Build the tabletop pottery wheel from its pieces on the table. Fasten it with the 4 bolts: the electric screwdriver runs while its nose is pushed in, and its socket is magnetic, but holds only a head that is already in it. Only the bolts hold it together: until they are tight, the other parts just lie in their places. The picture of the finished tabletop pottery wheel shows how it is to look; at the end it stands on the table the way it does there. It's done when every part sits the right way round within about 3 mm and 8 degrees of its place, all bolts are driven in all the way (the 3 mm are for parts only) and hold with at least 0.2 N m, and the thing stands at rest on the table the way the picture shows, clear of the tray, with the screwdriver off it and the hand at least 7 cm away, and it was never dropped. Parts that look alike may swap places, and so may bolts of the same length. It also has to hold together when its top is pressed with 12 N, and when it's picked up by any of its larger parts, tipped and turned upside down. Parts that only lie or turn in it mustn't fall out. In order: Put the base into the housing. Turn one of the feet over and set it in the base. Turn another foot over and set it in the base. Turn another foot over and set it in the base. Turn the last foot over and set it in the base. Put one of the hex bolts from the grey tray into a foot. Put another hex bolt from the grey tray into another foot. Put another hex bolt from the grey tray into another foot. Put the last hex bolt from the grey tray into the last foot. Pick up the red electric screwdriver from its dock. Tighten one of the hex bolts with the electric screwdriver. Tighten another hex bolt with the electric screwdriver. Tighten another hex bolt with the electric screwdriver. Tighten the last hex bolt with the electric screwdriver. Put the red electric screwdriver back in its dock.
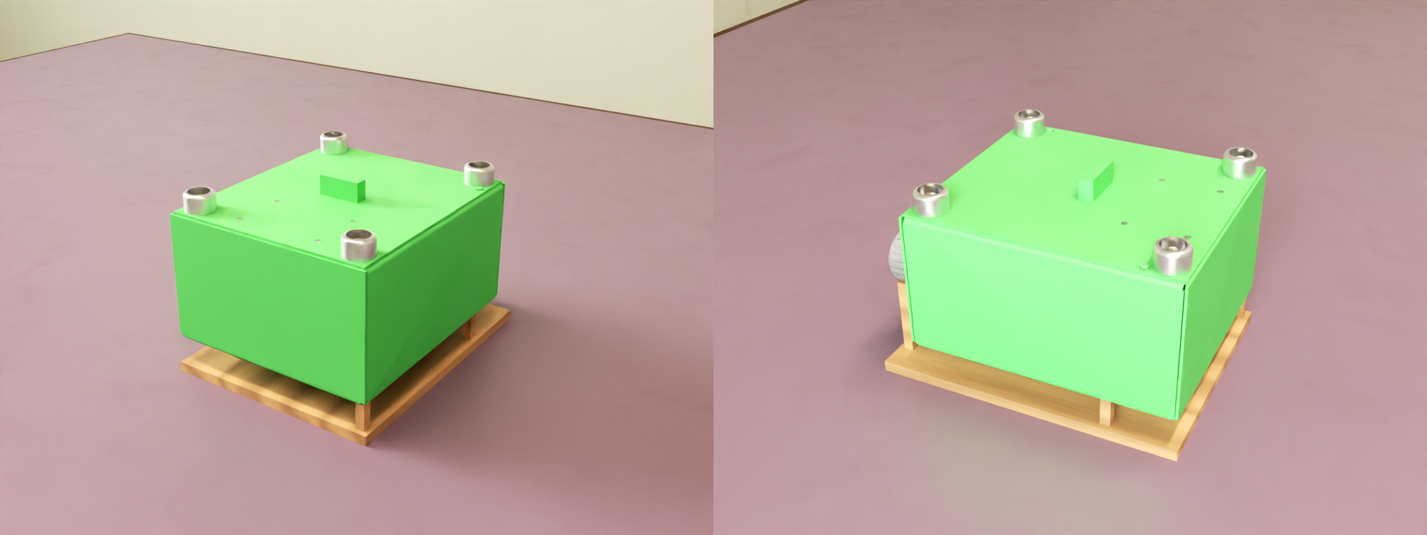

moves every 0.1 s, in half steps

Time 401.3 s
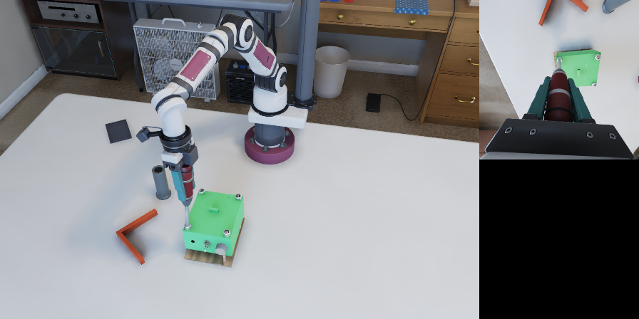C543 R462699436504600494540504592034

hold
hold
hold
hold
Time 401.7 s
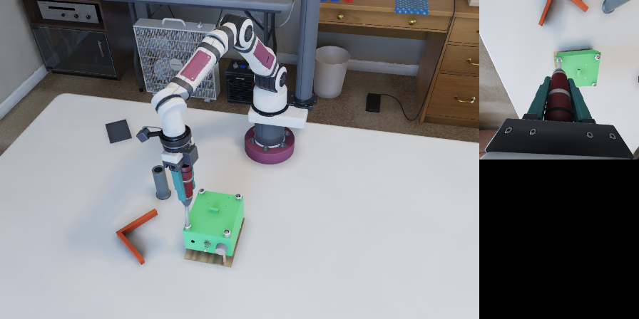C543 R462699436504600494540504591034

hold
hold
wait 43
R500502500
R502492501
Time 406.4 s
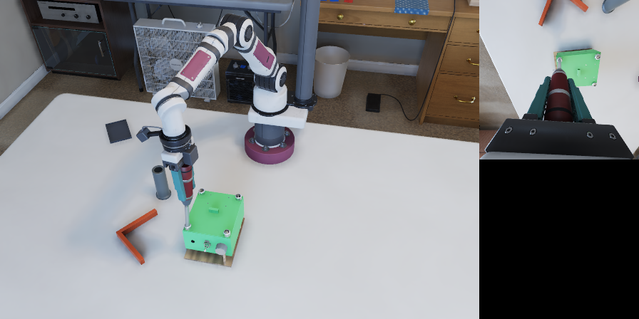C543 R462698436504600494540504591034

R503482500
R504472498
R515466497500502497500
R539470490499504494500
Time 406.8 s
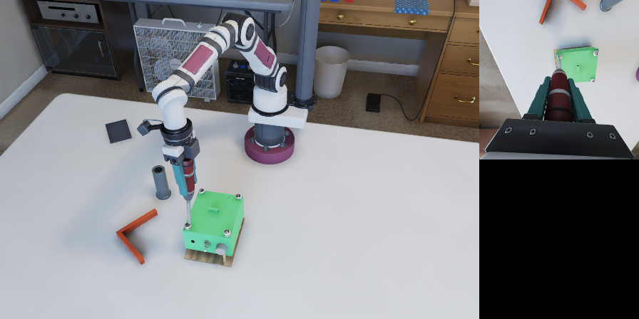C543 R464694436504600494541504591034

R561474482501506493500
R578478476501508493500
R581484476499508492500
R572494478499506492500
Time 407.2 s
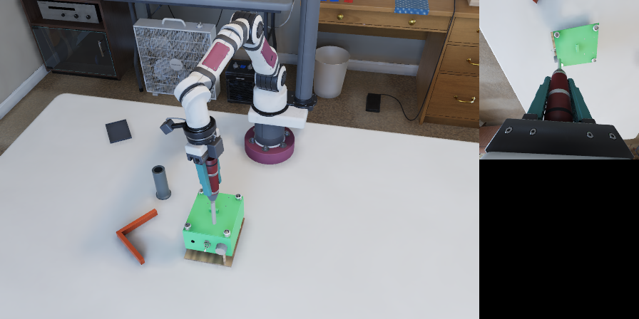C543 R481689431509599493547501588034

R554504484501506493500
R529514493
R510516498
R501510498
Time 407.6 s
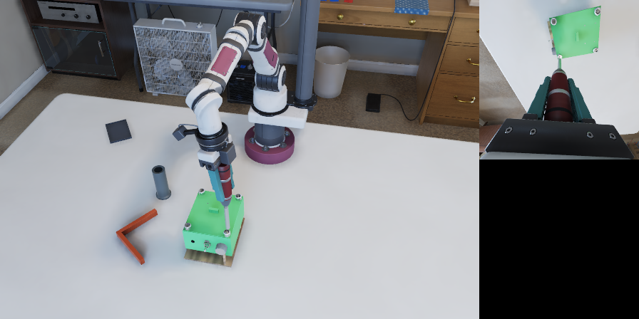C543 R486692429511599494548500588034

R500504500
R500502500
hold
hold
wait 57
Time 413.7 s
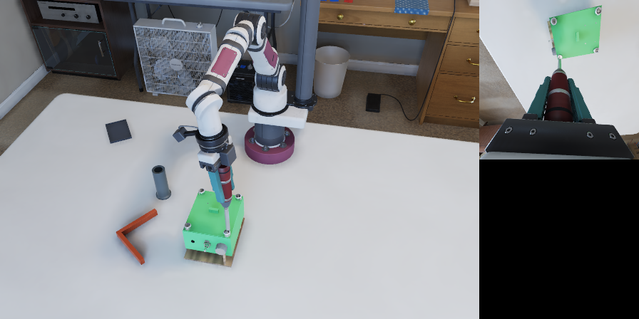C543 R486693429511599494548500588034

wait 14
R498500499
R496504499
R494510501
R496510502
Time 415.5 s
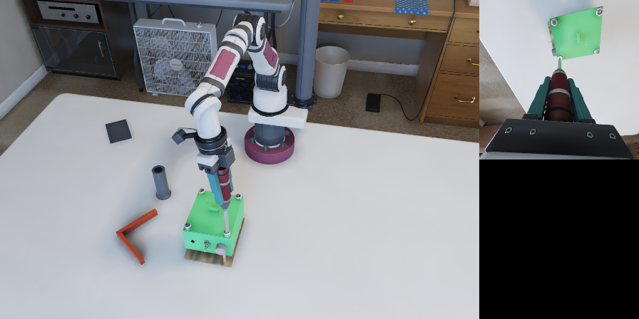C543 R485695429511599494548500588034

R496506502
R497504500
R500502500
R500502500
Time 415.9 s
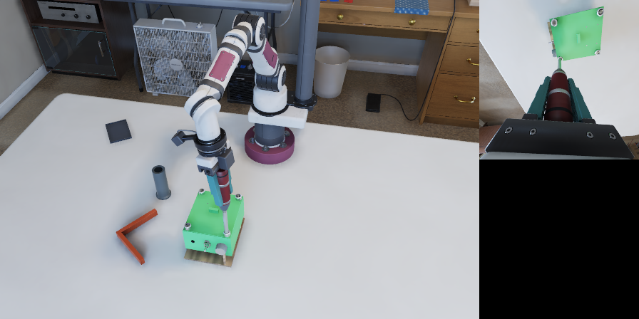C543 R485696429511599494548500588034

R500502500
R500504503
R502504504
R501504506
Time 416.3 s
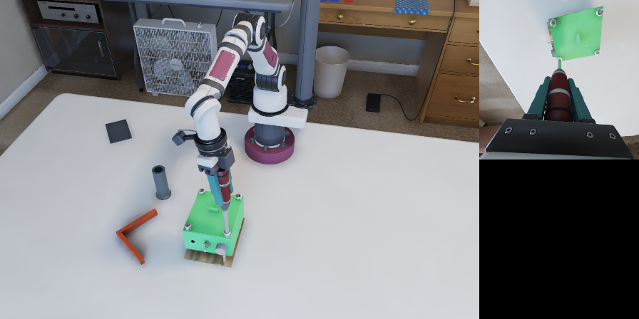C543 R485696430511599494548500588034

hold
R499502502
R499502502
hold
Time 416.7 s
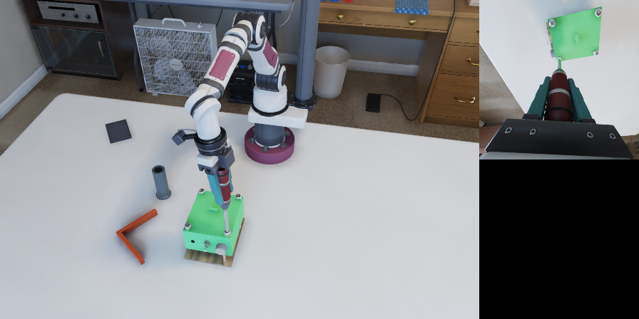C543 R485696430512599494548500588034

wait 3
R498502499
hold
R500502497
hold
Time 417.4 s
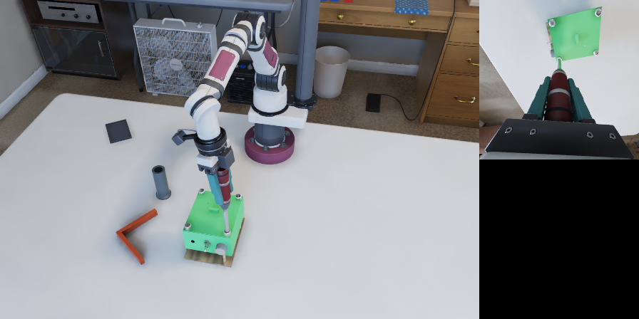C543 R485696430512599494548499588034

hold
hold
hold
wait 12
R497502497500500500500
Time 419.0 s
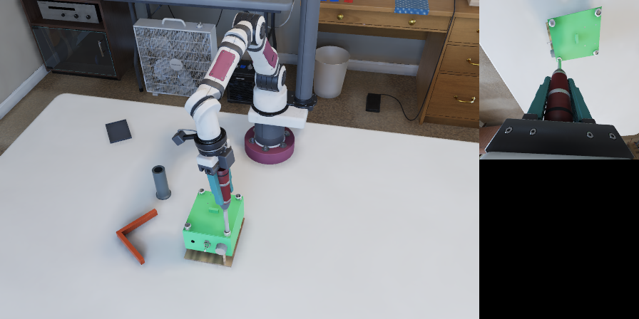C543 R485696430512599494548499588034

R497500497
R497500497
R497502497
hold
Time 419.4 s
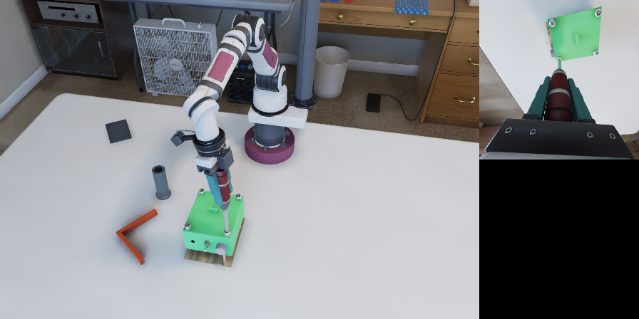C543 R485696430513599495548498587034

hold
hold
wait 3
R500500500
R500502500
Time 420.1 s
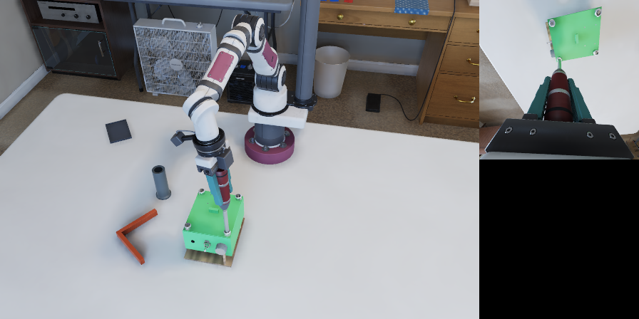C543 R485696430512599495548498587034

hold
hold
hold
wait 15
R497500497500500500500
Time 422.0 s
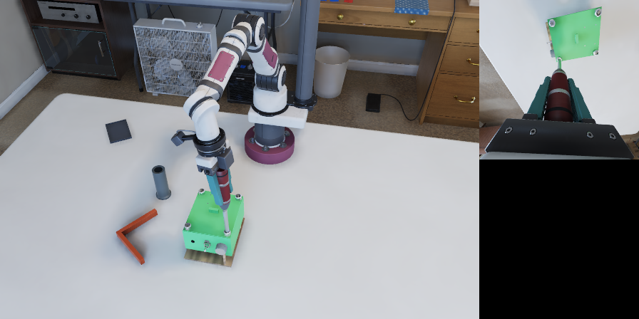C543 R485696430512599495548498588034

R498500496
R498502496
hold
R500498497
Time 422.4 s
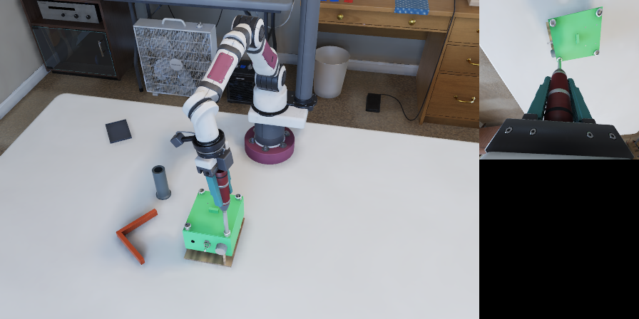C543 R485696429513599495548498588034

hold
hold
hold
R500498500
hold
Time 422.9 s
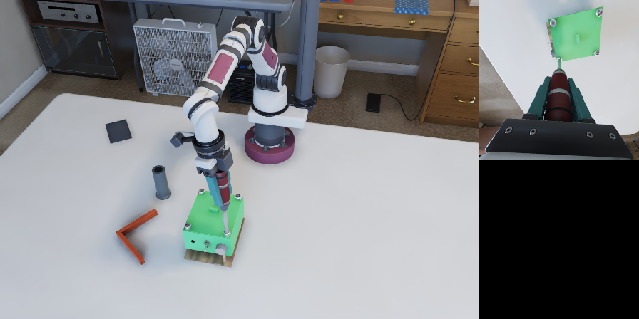C543 R485696429512599495548498588034

R500498503
hold
R500500500
R500500500
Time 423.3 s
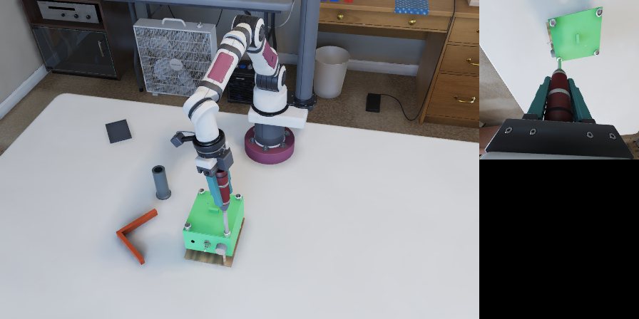C543 R485696430512599495548499588034

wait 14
R500502500
R500504500
R500506500
R500508500
R500508500
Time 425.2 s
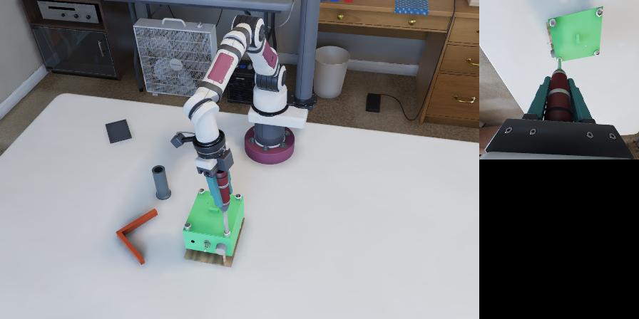C543 R485697430512599495548498588034

hold
R500506500
hold
hold
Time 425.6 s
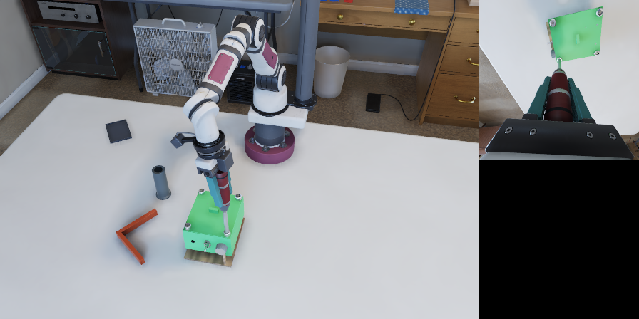C543 R485697430512599495548498588034

R500506500
hold
R500506500
hold
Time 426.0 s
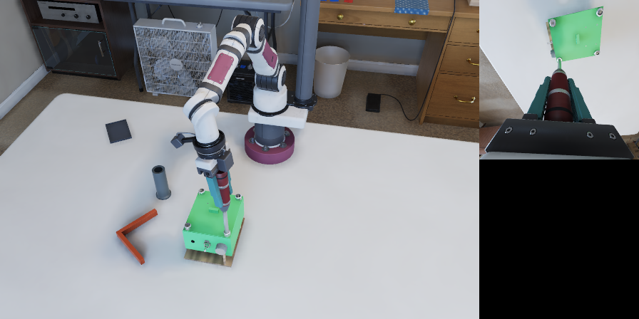C543 R485697430512599495548498588034

R500508500
hold
hold
hold
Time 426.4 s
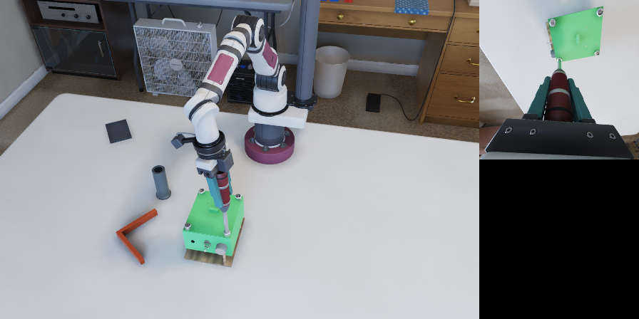C543 R485697430512599495548498588034

hold
hold
hold
R500506500
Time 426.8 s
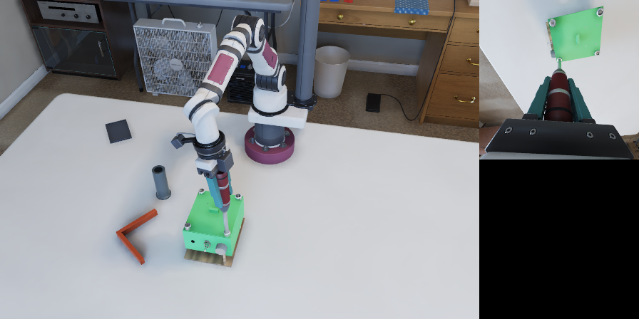C543 R485698430512599495548498588034

R500508500
hold
hold
hold
